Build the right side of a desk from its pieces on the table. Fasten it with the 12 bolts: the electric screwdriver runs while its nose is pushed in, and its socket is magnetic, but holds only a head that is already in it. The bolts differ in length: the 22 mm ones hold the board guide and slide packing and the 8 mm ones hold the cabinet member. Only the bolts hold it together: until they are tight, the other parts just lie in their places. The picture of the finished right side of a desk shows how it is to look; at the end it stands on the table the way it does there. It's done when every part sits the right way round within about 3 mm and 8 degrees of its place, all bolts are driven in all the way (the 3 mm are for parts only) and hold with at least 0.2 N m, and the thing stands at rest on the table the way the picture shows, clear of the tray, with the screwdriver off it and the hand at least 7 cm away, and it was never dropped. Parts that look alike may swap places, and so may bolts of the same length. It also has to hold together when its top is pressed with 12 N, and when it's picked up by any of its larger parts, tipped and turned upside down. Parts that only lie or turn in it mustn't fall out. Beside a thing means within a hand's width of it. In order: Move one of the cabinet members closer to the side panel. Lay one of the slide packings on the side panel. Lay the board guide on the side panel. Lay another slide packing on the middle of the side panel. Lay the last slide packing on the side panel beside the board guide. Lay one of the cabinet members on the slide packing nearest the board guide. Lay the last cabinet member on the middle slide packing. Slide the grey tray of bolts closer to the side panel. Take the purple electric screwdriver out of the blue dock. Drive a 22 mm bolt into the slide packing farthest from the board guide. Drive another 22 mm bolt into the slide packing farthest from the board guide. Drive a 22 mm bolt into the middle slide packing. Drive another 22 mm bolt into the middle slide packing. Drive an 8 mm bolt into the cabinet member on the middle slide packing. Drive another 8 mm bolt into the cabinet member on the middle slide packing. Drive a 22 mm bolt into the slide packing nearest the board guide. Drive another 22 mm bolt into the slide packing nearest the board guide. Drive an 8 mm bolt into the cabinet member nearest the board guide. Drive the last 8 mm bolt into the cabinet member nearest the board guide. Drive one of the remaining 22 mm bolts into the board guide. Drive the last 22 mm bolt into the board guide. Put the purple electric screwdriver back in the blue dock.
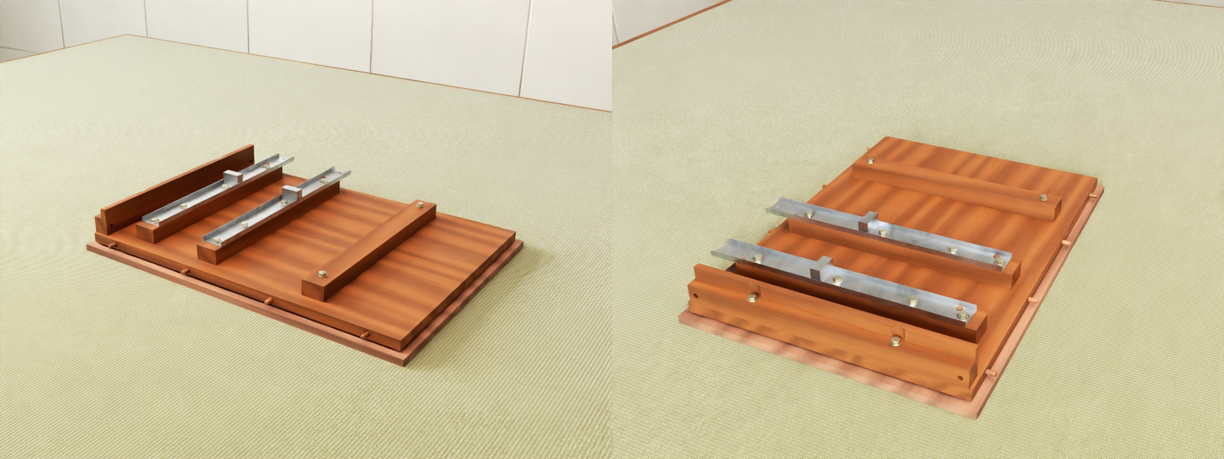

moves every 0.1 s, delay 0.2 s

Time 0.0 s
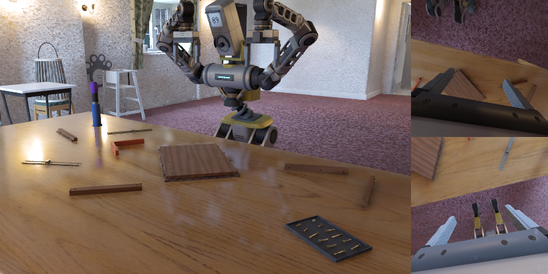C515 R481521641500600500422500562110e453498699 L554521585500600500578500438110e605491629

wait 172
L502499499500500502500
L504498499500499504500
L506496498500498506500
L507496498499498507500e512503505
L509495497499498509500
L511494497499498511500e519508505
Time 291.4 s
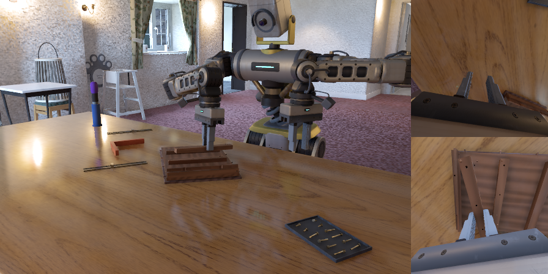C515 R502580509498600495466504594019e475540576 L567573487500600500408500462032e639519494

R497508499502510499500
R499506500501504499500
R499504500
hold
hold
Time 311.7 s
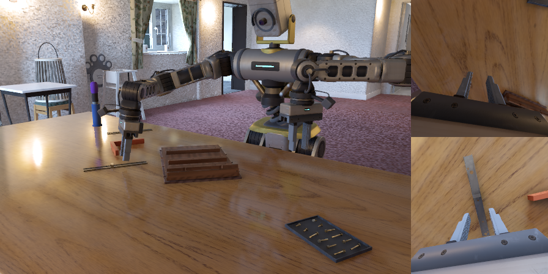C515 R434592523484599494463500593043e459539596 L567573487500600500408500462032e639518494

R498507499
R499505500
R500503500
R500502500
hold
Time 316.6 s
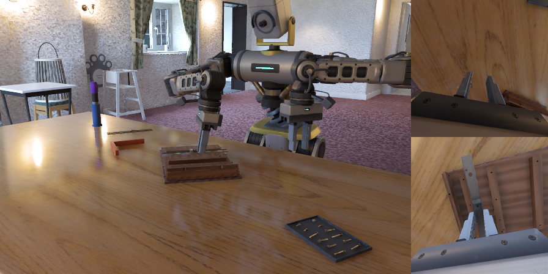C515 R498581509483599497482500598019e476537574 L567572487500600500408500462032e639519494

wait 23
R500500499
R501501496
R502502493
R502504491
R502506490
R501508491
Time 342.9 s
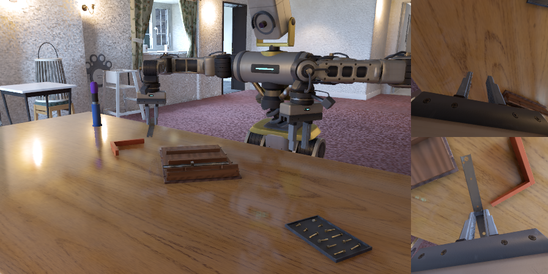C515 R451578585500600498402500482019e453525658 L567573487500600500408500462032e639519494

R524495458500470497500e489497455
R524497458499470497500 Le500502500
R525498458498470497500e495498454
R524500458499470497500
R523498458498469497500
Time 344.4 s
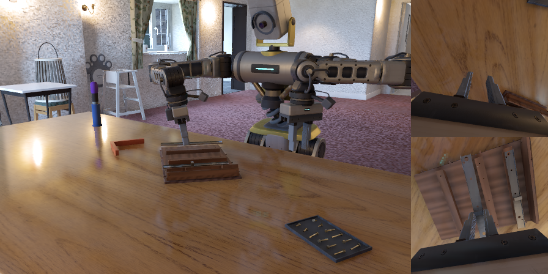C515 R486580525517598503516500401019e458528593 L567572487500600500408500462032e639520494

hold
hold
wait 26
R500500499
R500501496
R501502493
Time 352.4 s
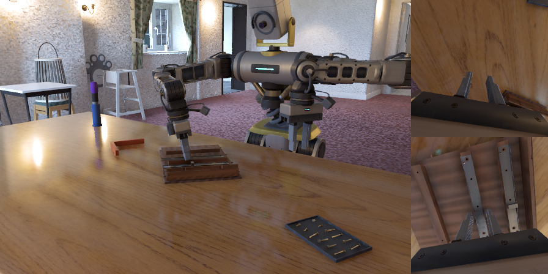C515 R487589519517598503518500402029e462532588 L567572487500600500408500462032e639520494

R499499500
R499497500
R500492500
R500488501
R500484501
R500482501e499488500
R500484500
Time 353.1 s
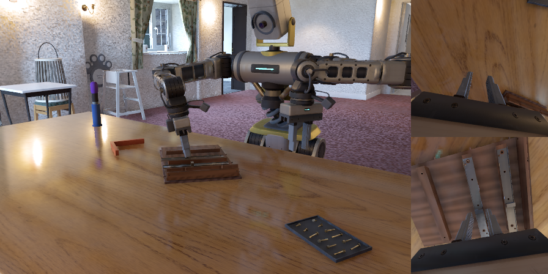C515 R487585519517598503518500402029e462530588 L567572487500600500408500462032e639520494

R500488500
R500494500
R500497500
hold
hold
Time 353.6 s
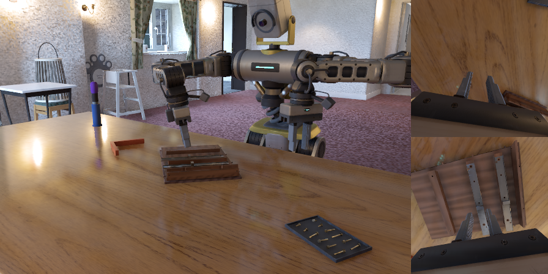C515 R487579519517598503518500402029e462527588 L567573487500600500408500462032e639519494

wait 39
L500500498500497500500
L500501494499493500500
L499502489498487499500
L498502484497480499500
L497503479495473499500
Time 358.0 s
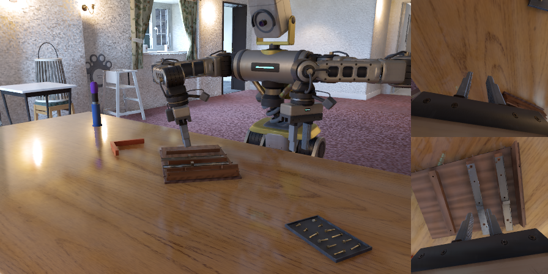C515 R487578519517598503518500402029e462527588 L567573485500600499411499455032e638519494

L498503474494468500500
L498504473494466500500
L498504474494465501500
L498504475493465501500e491498497
L499504475492466502510
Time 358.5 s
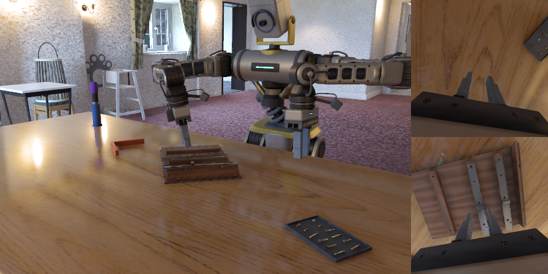C515 R487578519517598503518500402029e462527588 L566575472504599491448494415032e634520492

L499504474492466503500
L498504473492466504530
L497502472492466504500
L497503474492466505530
L497504475491466505500e488500497
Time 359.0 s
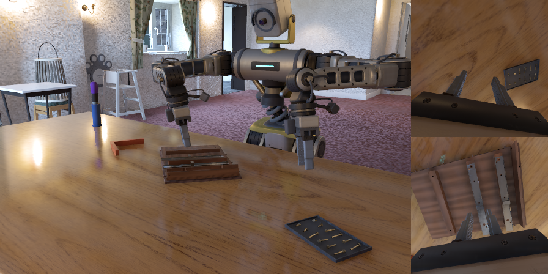C515 R487579519517598503518500402029e462526588 L565577458508598481511480403071e628521491

L498504474490466506510
L498503474490466507500
L498505475490467507500
L497504474490468508500
L498504473490468509500
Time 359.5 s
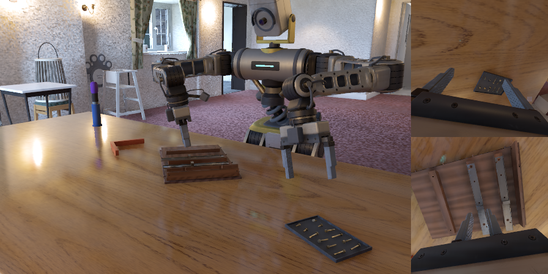C515 R487578519517598503518500402029e462526588 L564579443513595471570471434110e621522489

L498504474489467509500e485502499
L498504475488468510500
L498502475488469511500
L498502475488469511500
L498503477489471511500
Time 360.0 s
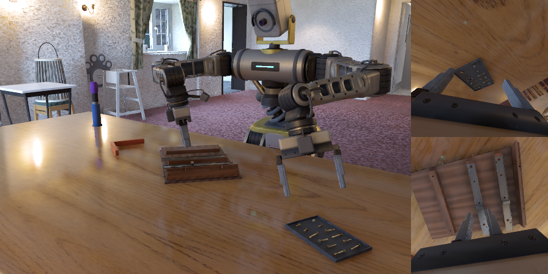C515 R487579519517598503518500402029e462526588 L563581429518591462597478493110e613525489

L497503479490475510500
L498502483492481507500
L499501489495487505500
L500500494497493503500
hold
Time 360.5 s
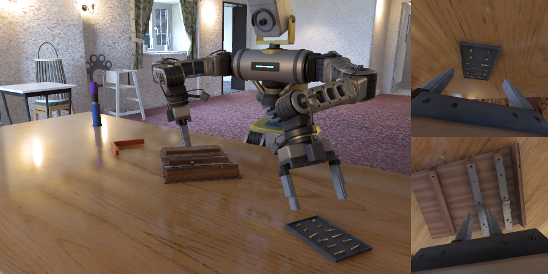C515 R487578519517598503518500402029e462526588 L562582418522587456591498540110e604528489

hold
L501500500
hold
hold
hold
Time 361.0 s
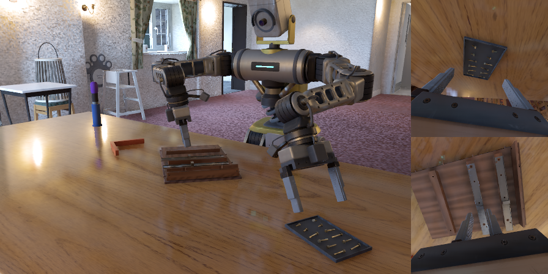C515 R487578519517598503518500402029e462526588 L562582417522587455590500544110e604528489

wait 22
L500502499
L501504498
L501507496
L502511494
L503514493
L503515493
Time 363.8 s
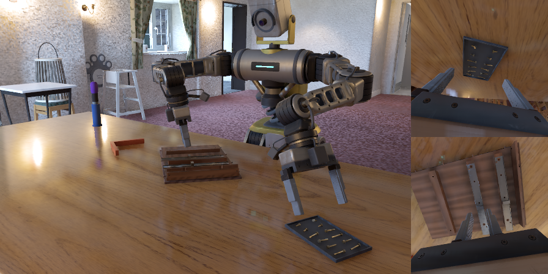C515 R487578519517598503518500402029e462526588 L562584416522587455590500544110e602529490

L502515494
L501514497
L500512499
L500510499
L500508500
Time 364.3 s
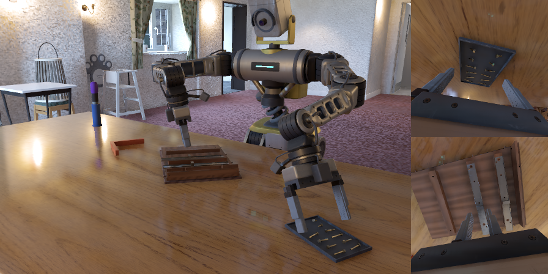C515 R487578519517598503518500402029e462526588 L563592413522587455590500544110e599533491

L499505500
L499503500
hold
hold
L500500500500500500460
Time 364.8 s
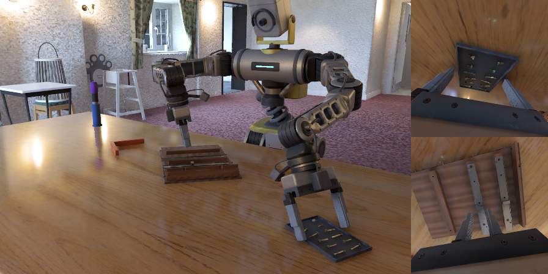C515 R487578519517598503518500402029e462526588 L563596413522587455590500544110e598535491

L500500500500500500460
L500500500500500500460
L500500500500500500490
L500500500500500500490
L500500500500500500490
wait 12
L501499499
L500498499
L501497500
L501497501500499500500
L501497503500498500500
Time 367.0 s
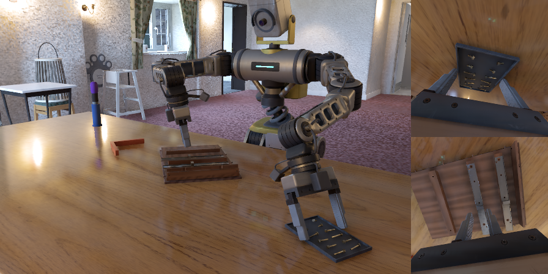C515 R487578519517598503518500402029e462526588 L563596413522587455590500544096e598535491

L502496504500497500500e503495498
L502496506500496500500
L503496507500494500500
L504496508499493500500
L504496509499493500500
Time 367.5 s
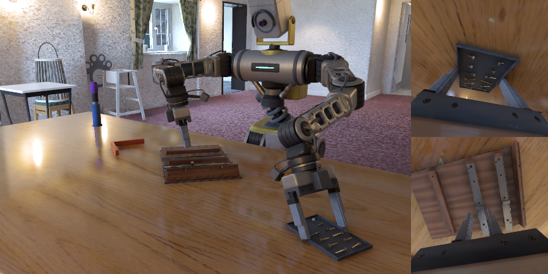C515 R487579519517598503518500402029e462527588 L564596415524587457588500548096e600533490

L505497511499493500500
L505496512499491500500
L506496514500490499500
L506497515500490500500
L507497516500489500500
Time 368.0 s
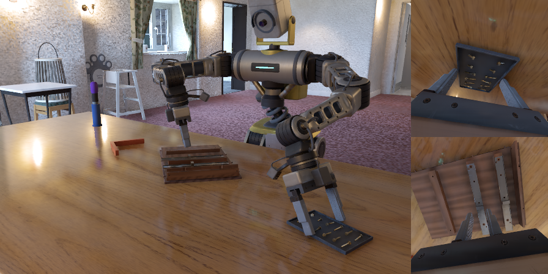C515 R487578519517598503518500402029e462527588 L567595420530587460579500561096e603533490

L507498516500488499500
L506498516499488499500
L506497517499489500500
L507497517500489500500
L506497517500488500500e504497499
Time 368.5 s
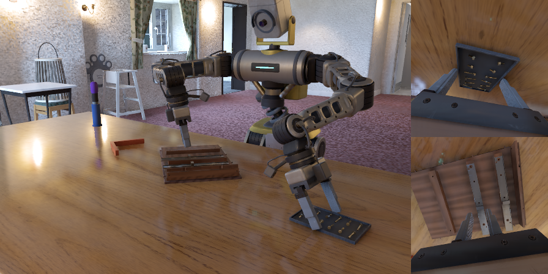C515 R487579519517598503518500402029e462527588 L571595429538586467565501576096e607534490

L506498516500488500500
L507497515500488500500
L507497515500489500500
L506497515500490499500
L505497514500490499500
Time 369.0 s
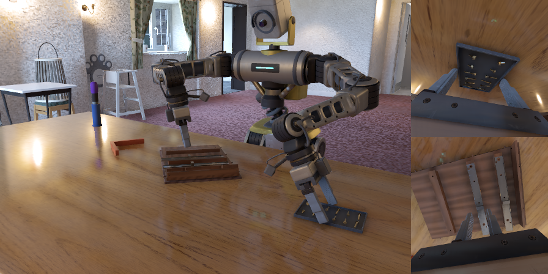C515 R487578519517598503518500402029e462527588 L574595437544587477546501589096e610533489

L504497512500491500500
L504497510500493500500
L504498510500493500500
L503498509500494500500
L502497507500495499500
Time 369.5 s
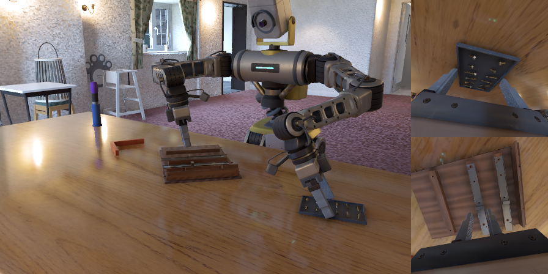C515 R487578519517598503518500402029e462527588 L577595444547587484531501595096e612534490

L501497505500496499500
L500497504
L500498503500499500500
L500500501500499500500
hold
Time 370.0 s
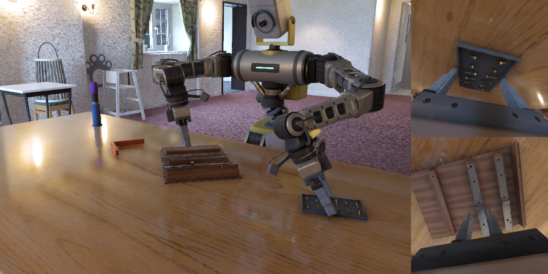C515 R487579519517598503518500402029e462527588 L578595447548587487525500597096e613535490

L499500501
L499501501
L499501500
L499502500500500500514
L499502500500500500512
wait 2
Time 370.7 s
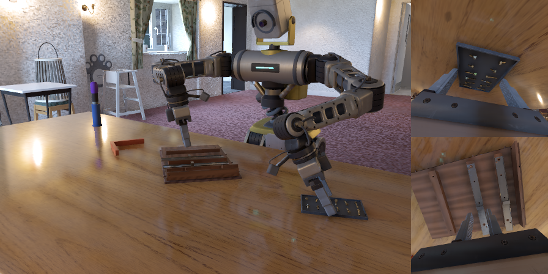C515 R487578519517598503518500402029e462527588 L578596447548587487524501597110e612535490

hold
hold
L501499500
L501497500
L500494500
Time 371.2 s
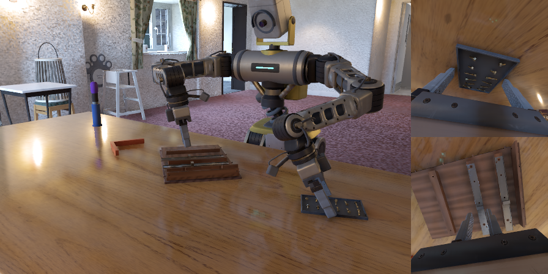C515 R487578519517598503518500402029e462527588 L578596447548587488524500597108e612535490

L499490501
L499485501
L499480500e501488499
L500477499
L501478499
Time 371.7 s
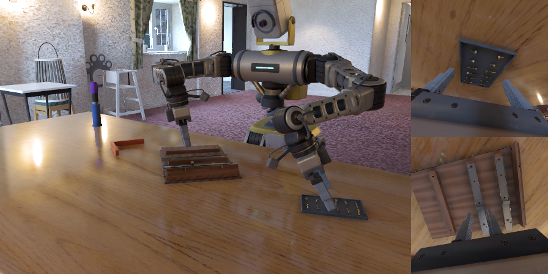C515 R487578519517598503518500402029e462527588 L577589447548587487524501597108e613532489

L501482499
L501486500
L500491500
hold
hold
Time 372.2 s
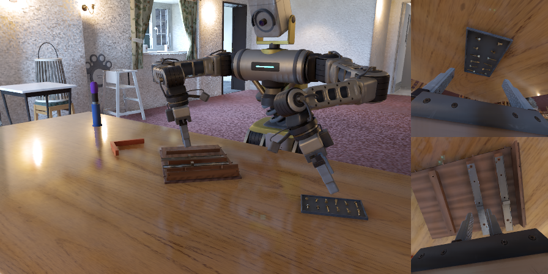C515 R487578519517598503518500402029e462526588 L578580447548587487524501597108e614528489

hold
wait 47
R500500500500501500500
R497500503501503501500
R493499508502507501500
R487498516503513502500
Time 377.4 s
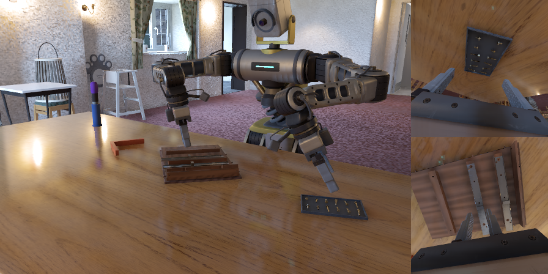C515 R487578519517598503517500401029e461526588 L578580447548587487524501597108e614528489

R482497524504520504500
R476495531505526506500
R472494537506530506500
R470493539506531506500
R470493539506532507500
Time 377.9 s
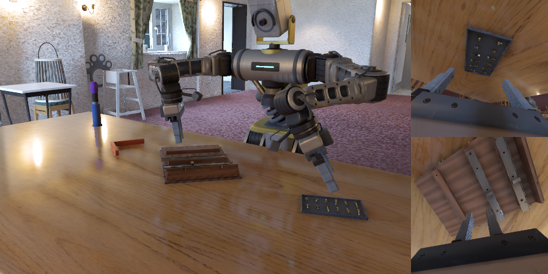C515 R477577531511599505481507402029e454525601 L578580447548587488524501597108e614528489

R470494540506532507500e489491536
R471495541505532507500
R471495541504532508500
R470494540503532509500
R468494540503532509500
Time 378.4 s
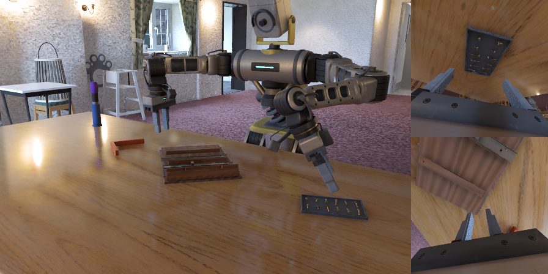C515 R460573554503599510427509432029e449521622 L578580447548587488524500597108e614528489

R467493541502531508506
R468492541501531509500
R470491541501532510519
R472492541501532510500
R472493541500531510517
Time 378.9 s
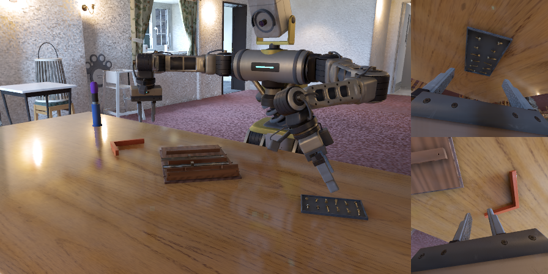C515 R443570576493599514401495486049e449520642 L578580447548587488524501597108e614528489

R471493541499531510500
R470491541498531510506
R470491541498531511500
R469492542497531511500
R469492541497531511500
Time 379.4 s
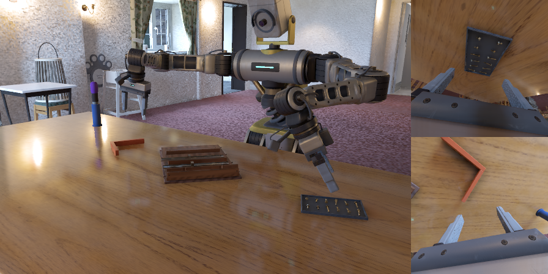C515 R427565598485597518413478544075e454520659 L578580447548587488524501597108e614528489

R469492540496530512500
R469493538496530512500
R469493539495530512500
R469493540494530513500
R470492542494529513500
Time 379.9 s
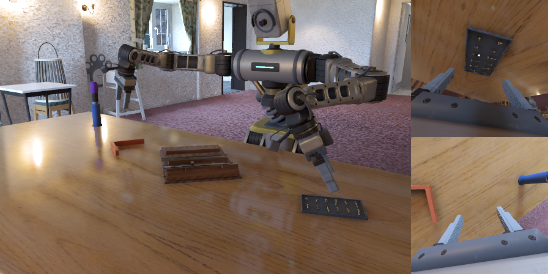C515 R410561620476594523459469586075e459521670 L578580447548587488524501597108e614528489

R470491541493529513500
R470492539493529514500
R470492539492529514500e505504506
R470491539492528514500 Le500498500
R473491536492526513500e502502503
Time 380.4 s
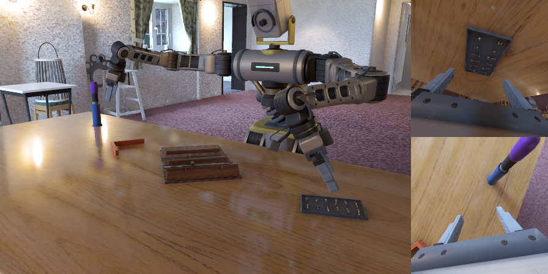C515 R393556643467590527519478596075e463521676 L578580447548587487524501597108e614528489

R477493531493522512500
R483497522495516509500
R489498513497510506500
R495500507498505503500
R498500502
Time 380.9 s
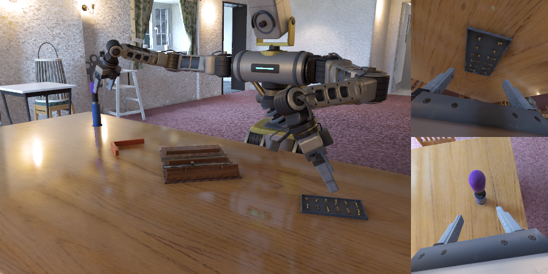C515 R380553659461587530558498581075e464522677 L578580447548587487524501597108e614528489

hold
hold
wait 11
R499502501
R497504503
R494508506
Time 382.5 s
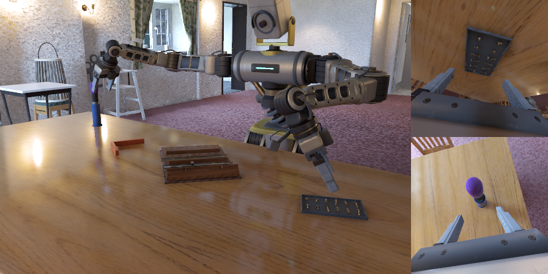C515 R379553660460587530560500580075e464522677 L578580447548587487524501597108e614528489

R492511508500500500503
R490512509
R489512509500500500496
R489513508
R490512508500500500495
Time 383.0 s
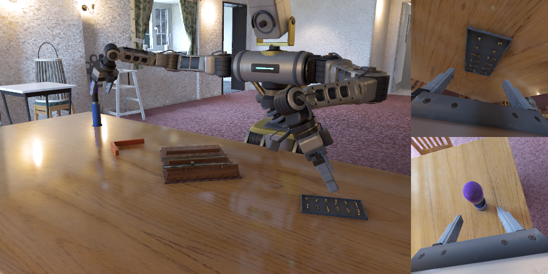C515 R375558664460587530561500580078e463522675 L578580447548587487524501597108e614528489

R491510508
R492509507500500500497
R493508505
R494507505
R495506504
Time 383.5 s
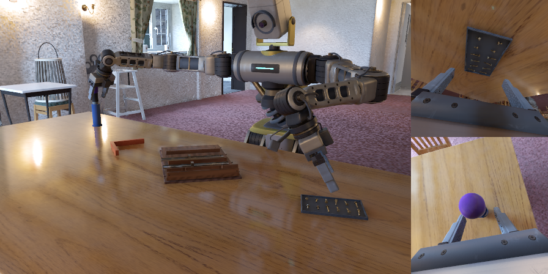C515 R370564668460587530561500580064e461522672 L578580447548587487524501597108e614528489

R496505503
R497503502
R498502502500500501503
hold
R499501501500500500496
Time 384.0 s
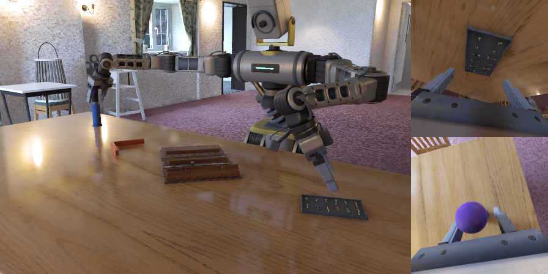C515 R368567670460587530560500580064e460523671 L578580447548587487524501597108e614528489

R499500501500500500460
R500500500500500500460
R501500500500500500467
hold
hold
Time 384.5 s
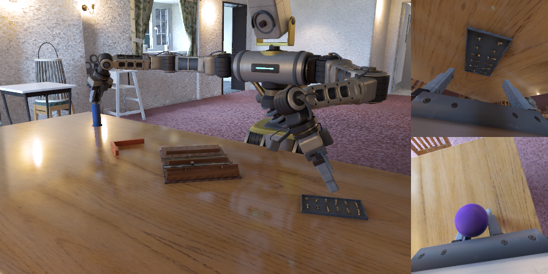C515 R367567670460586530560501580029e460523671 L578580447548587488524501597108e614528489

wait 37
R501499500
R501495500 L500500499502503501500
R500489500 L500501498505508502500
R500480499 L501502497508514504500
R499473499 L500502495511520505475
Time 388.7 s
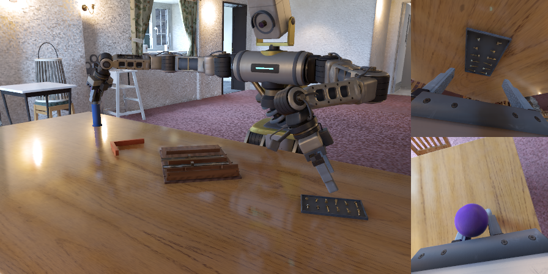C515 R368565670460587530560500580029e460522671 L578580446546588488530498595108e614528489

R499466499 L500502494514526506500
R499462500 L499501493515531507460
R500461501 L499501493514532508460
R500463501 L499501493513533508460
R502465497 L499502493512534508468
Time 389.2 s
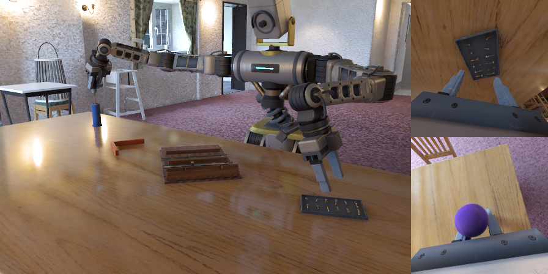C515 R367547670460587530560501580029e457520667 L577581443530595491573483567043e620528489

R506468491501498500500 L499502492510534509500e509497501
R511474482501496499500 L499501493509534509500
R515481474500495499500 L499500494507534509500
R520487465499494499500 L498501495506531509500
R524491459499493498500 L500501495504526508500
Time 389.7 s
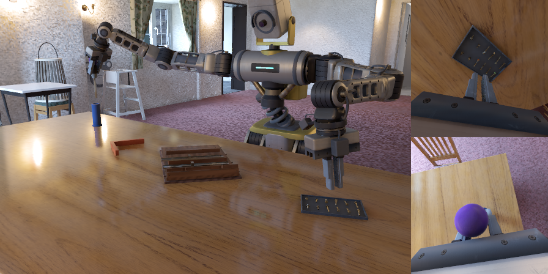C515 R371532663459587528556500583029e456517664 L576582439510599496599490506011e624527490

R525493456499492497500 L500500496503519506500
R526494455499491497500 L500500497502512503500
R526495457499491498500 L499500499501506502500
R527496460499492498500
R528496460499492498500
